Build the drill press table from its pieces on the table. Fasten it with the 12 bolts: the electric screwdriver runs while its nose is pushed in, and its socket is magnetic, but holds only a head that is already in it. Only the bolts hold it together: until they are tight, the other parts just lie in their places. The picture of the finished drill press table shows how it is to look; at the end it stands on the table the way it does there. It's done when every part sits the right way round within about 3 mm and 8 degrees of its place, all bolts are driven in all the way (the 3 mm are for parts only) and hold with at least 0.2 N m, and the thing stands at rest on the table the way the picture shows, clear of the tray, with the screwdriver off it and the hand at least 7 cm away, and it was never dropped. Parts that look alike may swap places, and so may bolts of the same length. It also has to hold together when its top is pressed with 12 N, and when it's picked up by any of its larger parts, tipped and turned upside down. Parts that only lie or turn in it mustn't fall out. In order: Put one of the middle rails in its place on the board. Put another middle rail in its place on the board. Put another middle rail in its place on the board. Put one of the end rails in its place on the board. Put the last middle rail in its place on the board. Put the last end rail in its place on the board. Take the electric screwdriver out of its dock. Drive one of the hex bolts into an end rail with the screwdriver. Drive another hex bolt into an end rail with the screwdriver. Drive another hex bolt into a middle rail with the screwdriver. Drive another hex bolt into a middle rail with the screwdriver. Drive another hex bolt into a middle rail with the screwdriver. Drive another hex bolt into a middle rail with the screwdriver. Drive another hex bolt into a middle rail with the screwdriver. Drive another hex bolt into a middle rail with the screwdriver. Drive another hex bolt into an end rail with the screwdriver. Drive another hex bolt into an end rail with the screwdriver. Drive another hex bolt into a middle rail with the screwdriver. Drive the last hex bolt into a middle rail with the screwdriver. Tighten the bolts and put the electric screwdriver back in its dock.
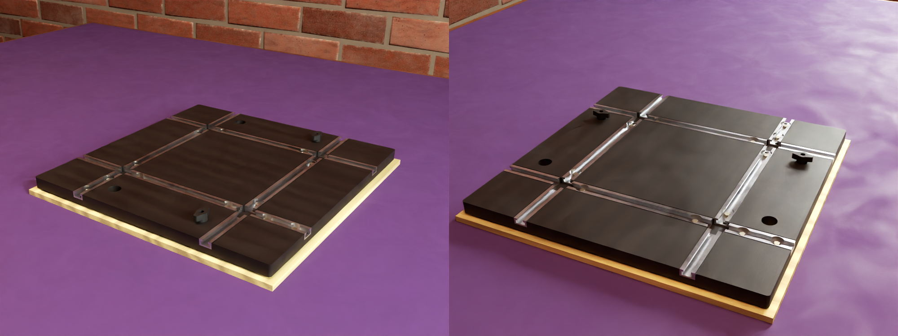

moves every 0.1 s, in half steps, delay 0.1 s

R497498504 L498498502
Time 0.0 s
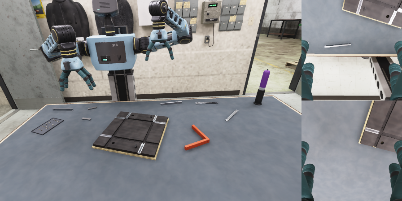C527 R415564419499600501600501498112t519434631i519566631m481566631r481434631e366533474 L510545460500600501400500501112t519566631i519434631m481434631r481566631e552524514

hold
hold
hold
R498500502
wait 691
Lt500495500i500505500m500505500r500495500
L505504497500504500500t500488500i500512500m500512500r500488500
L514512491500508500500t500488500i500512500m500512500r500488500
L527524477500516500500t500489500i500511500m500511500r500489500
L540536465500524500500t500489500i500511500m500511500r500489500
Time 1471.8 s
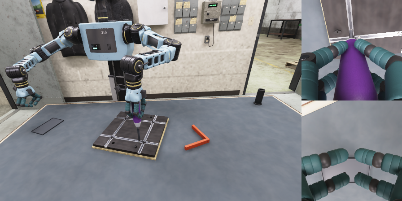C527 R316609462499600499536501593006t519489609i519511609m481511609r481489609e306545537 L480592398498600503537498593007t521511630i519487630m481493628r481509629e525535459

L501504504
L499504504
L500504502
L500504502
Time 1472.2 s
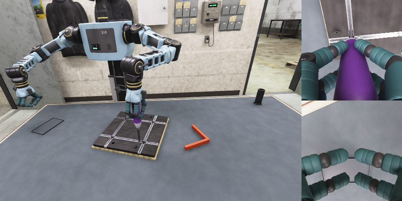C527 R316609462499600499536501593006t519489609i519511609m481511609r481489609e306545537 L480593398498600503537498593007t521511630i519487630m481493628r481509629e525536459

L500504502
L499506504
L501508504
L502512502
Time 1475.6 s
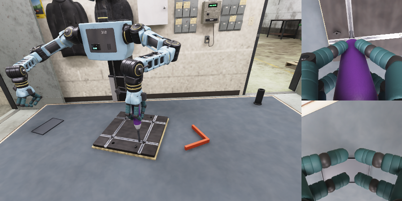C527 R316609462499600499536501593006t519489609i519511609m481511609r481489609e306545537 L480595398498600503537498593007t521511630i519487630m481493628r481509629e525537459

L502500502
L502492502e502492498
L499480504
L499468504
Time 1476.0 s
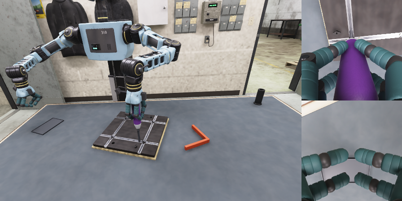C527 R316609462499600499536501593006t519489609i519511609m481511609r481489609e306545537 L480594398498600503537498593007t521511629i519488630m481493628r481509629e525536459

L499450504
L501446504
L499452504
L500466502
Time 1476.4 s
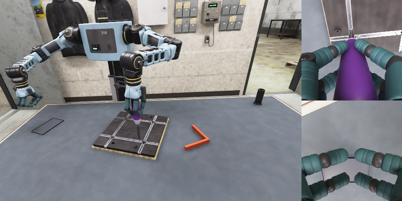C527 R316609462499600499536501593006t519489609i519511609m481511609r481489609e306545537 L480588398498600503537498593007t521511629i519487630m481493628r481509629e526534459

hold
hold
hold
hold
hold
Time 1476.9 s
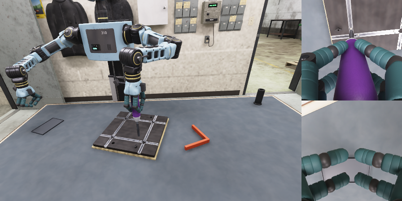C527 R316609462499600499536501593006t519489609i519511609m481511609r481489609e306545537 L480585398498600503537498593007t521511629i519487630m481493628r481509629e526533459

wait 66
L495496503500502500500
L487496501500508500500
L471494500498518500500
L453492500498528500500
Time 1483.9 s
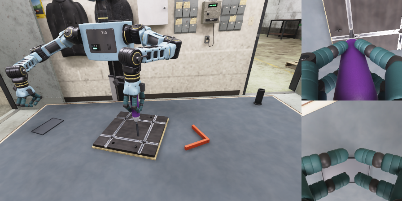C527 R316609462499600499536501593006t519489609i519511609m481511609r481489609e306545537 L479585398498600503540498592007t521511629i519487630m481493628r481509629e525533458

L433492498498540500500
L415490496500550500500
L401492496500558500500
L393494496500562500500
